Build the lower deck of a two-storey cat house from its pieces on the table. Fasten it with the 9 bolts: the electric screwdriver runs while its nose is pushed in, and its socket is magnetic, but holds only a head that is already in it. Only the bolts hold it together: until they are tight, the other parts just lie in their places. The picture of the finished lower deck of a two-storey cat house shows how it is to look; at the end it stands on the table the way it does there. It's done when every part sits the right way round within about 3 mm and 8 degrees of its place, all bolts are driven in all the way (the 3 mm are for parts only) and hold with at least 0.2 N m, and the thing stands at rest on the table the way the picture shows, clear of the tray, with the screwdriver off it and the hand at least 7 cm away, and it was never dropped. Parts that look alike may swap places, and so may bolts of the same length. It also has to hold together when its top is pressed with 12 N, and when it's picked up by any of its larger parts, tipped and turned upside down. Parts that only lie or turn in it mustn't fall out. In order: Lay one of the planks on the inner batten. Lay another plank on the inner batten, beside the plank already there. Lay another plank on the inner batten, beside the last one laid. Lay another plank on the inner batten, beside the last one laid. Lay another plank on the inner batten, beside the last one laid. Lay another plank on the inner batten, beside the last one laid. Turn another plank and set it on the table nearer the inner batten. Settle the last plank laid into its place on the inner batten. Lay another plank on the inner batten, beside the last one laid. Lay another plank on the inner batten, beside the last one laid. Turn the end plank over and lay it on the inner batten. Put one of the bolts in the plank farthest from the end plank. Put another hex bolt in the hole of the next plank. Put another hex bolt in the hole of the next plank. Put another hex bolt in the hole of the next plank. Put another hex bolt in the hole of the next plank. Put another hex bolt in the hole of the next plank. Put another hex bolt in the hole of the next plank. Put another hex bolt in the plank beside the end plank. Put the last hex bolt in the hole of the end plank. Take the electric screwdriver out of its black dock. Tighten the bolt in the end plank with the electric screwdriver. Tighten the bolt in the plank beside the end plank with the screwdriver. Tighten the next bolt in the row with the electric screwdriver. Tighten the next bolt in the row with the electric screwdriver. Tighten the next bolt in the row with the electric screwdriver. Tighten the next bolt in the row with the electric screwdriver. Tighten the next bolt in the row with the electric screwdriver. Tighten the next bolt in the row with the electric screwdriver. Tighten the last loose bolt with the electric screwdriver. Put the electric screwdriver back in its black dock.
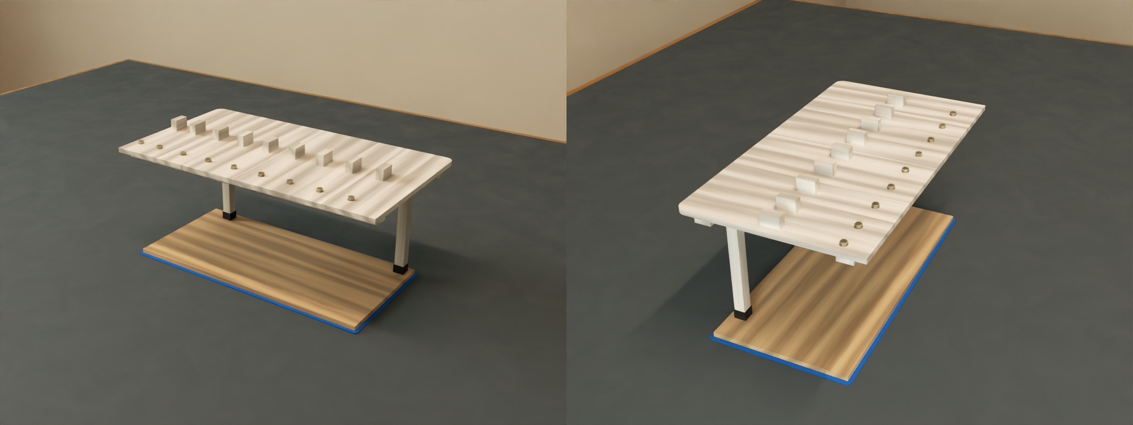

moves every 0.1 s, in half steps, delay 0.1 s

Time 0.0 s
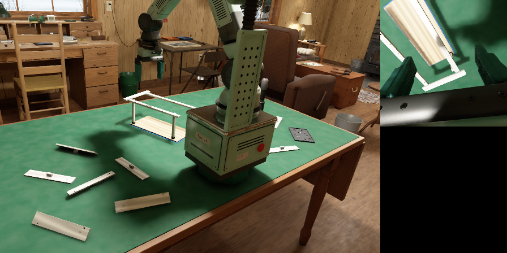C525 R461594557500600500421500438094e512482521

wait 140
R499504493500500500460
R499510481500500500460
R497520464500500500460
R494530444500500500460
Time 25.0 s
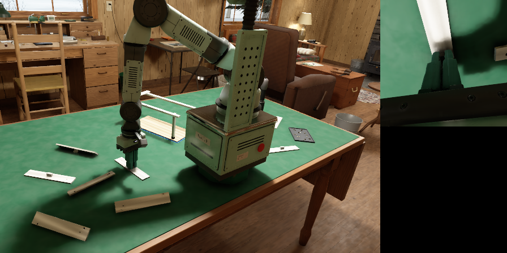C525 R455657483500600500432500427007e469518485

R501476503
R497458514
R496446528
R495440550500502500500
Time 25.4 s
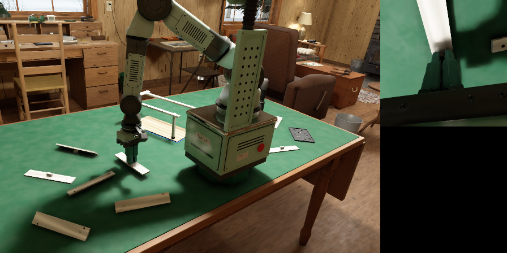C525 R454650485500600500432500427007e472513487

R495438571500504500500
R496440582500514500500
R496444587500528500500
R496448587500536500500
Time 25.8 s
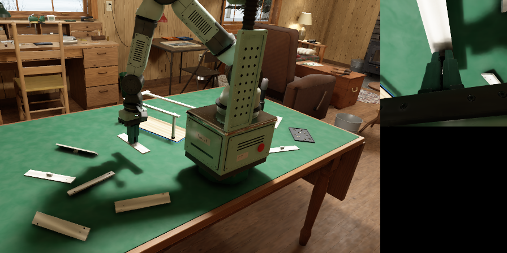C525 R453637501499600500426499433008e479502498

R492450589500540500500
R493450592501542498500
R493448592501544498500
R494450590500544500500
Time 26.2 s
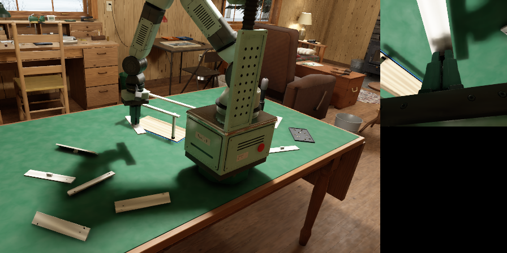C525 R452626520500600500409500458007e487495509

R493452592500544500500
R493458592500542500500
R493464596500542500500
R495468600500544500500
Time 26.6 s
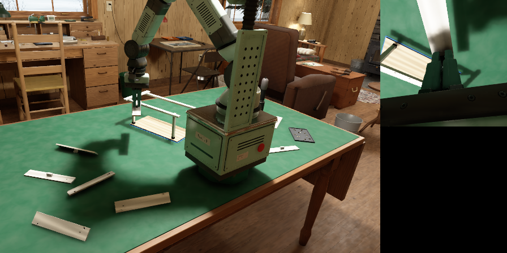C525 R451617537500600500401500485007e493492515

R498474599500544500500
R500482600502542501500
R499490602502542501500
R495500605500542500500
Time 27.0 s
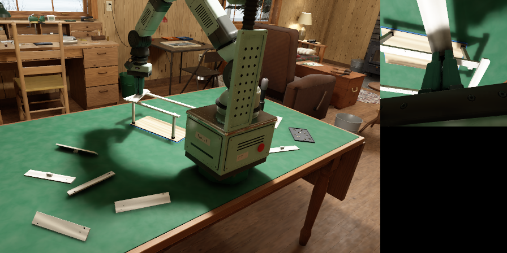C525 R450611562500600500403500522007e493494522

R494512602500542500500
R496524594500536500500
R499532577500526500500
R500538559502518501500
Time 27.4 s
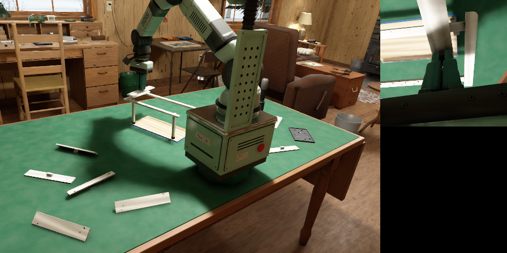C525 R449614583500600500413500549007e489502533

R498540538502508501500
R496532516
R497522505500500500500
R497512501
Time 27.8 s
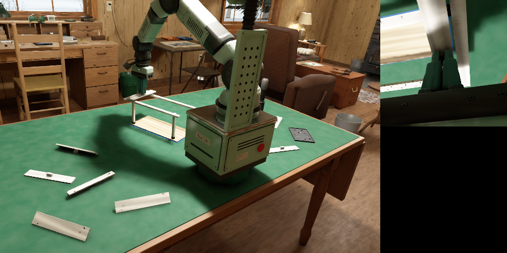C525 R448621590500600500416500554007e486510539

R500508500
R500504500
hold
hold
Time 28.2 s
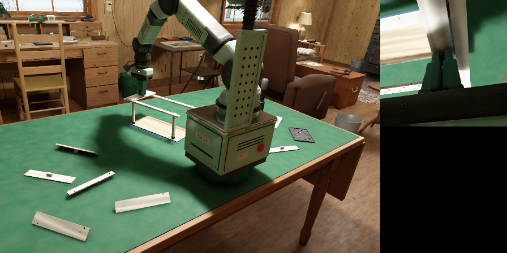C525 R448623590500600500416500554007e485512540

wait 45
R497502501
R496504503
R496504503
hold
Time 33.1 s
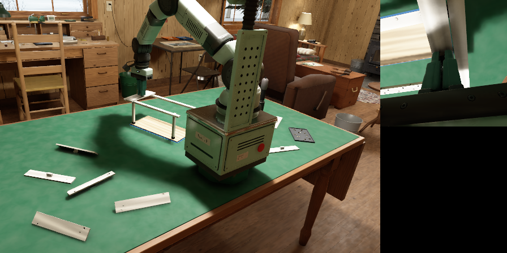C525 R448623590500600500416500554007e485512540

R498502499
R498504499
R499504497
R501504498
R501506498
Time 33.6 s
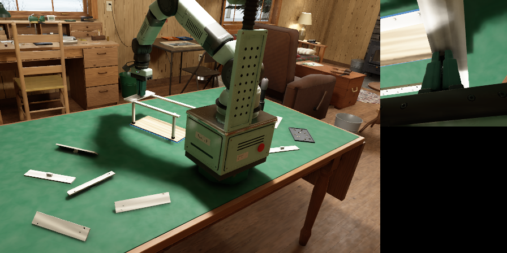C525 R447624591500600500416500554007e485512540

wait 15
R501500498
hold
R502500496
hold
R503502499
R502502501
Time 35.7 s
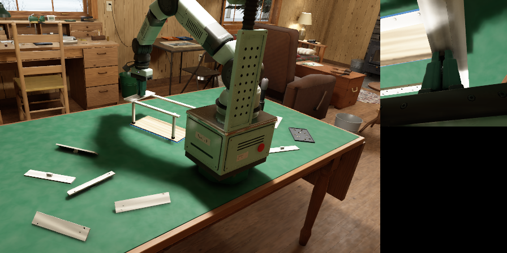C525 R447624591499600501416499554007e485512540

R500504500
R499504497
R501502498
R502502496
R503502499
R502502501
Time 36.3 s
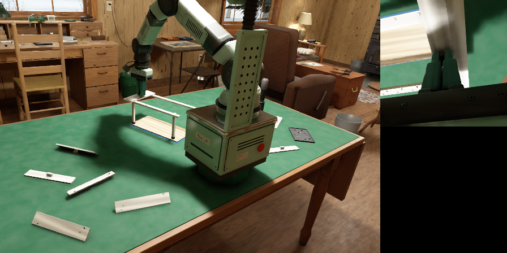C525 R447624591499600500416499554007e485512540

R500502500
hold
R501504498
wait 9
R503504499
R503502499
R500502500
hold
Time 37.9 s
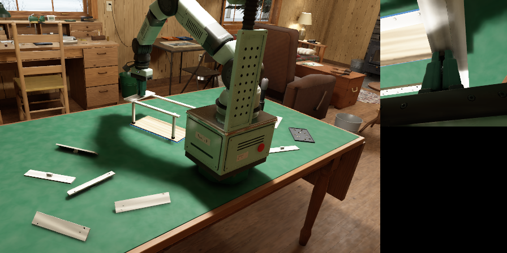C525 R447624591499600500416499554007e485512540

R499502497
hold
R504502497
R503502499
R500502500
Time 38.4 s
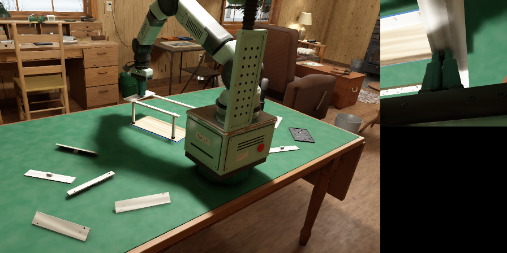C525 R448624591499600500416499554007e485512540

hold
R499502497
R499504497
R501504498
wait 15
R501502498
R502502501
hold
R500502500
R496502498
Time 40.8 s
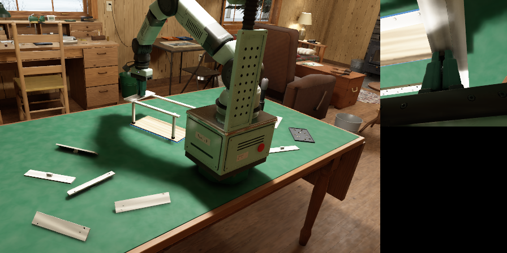C525 R447624591500600500416500554007e485512540

R500502496
R503502495
R503502499
R502502501
R500502500
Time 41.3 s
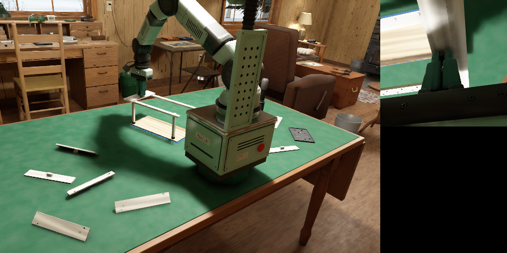C525 R447624591499600500416499554007e485512540

R496502498
R499502497
R502502496
R501504498
hold
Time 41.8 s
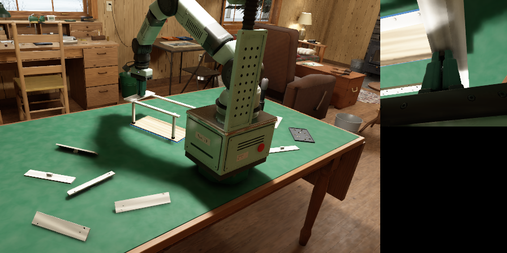C525 R447624591499600500416499554007e485512540

hold
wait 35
R501496498
R499482497
R489464496
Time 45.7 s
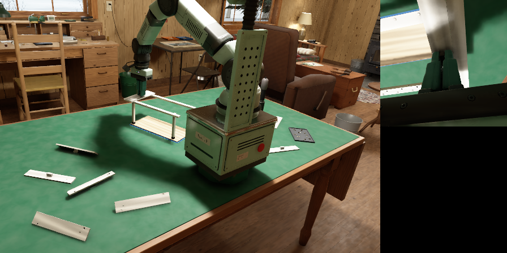C525 R447623591500600500416499554007e485512540

R470450493500498500500
R445454484500494500500
R420466475500488500500
R405486466500484500500
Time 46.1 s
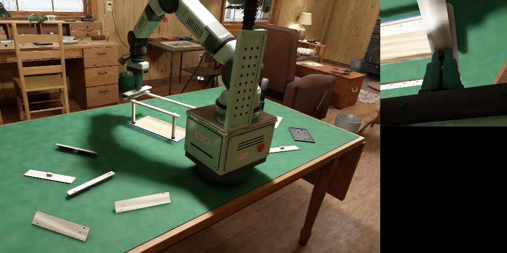C525 R443616589500600500415500553007e484510537

R401506464500484500500
R409526459500484500500
R419544449500482500500
R441558440502482501500
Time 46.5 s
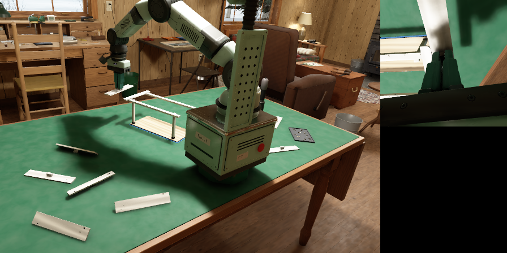C525 R421615580500600500409500542007e476519533

R463566434501484503500
R481574430499484502500
R493578430500484500500
R502582435500484500500
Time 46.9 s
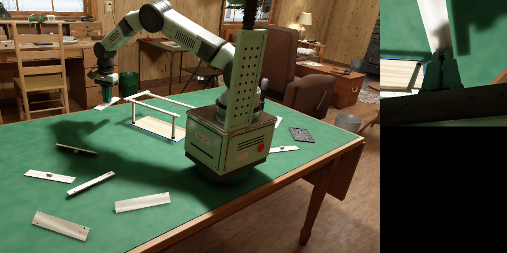C525 R412629567500600500405500530007e469527528

R506584439500486500500
R506578451500492500500
R506564469
R504546484
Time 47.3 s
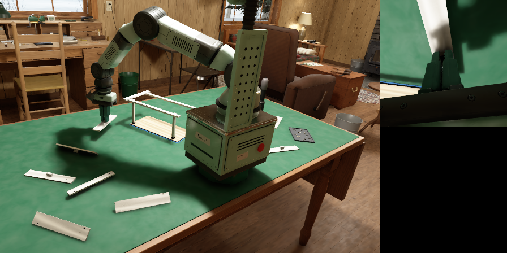C525 R413647554500600500402500521007e465533523

R501530494
R500518500
R499512502
R499506502
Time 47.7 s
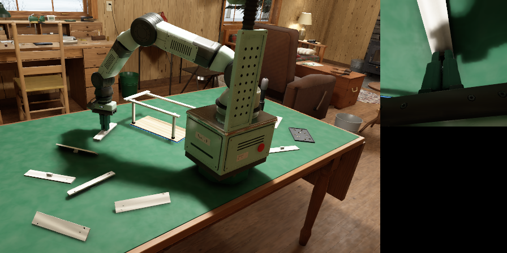C525 R413654552500600500402500521007e463538523

hold
R500500500
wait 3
R500500500
R500502500
R500504500
R500504500
